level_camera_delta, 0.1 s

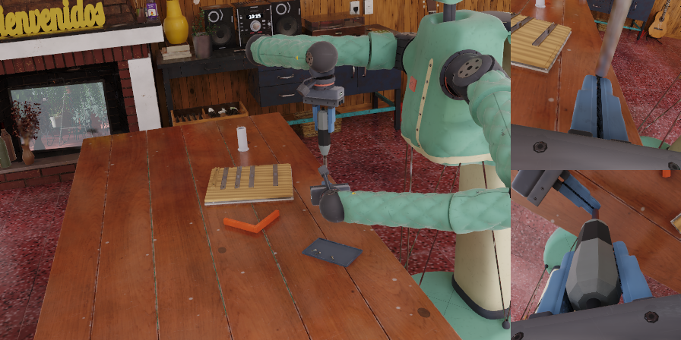R 158 569 1619, 0 100 0, -83 0 56, 34. L 155 752 1607, -2 15 99, 100 -1 2, 2. Camera 1659, -3 39 92, 100 8 0

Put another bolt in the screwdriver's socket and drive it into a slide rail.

R500505500500500500466 L500499500500500500498
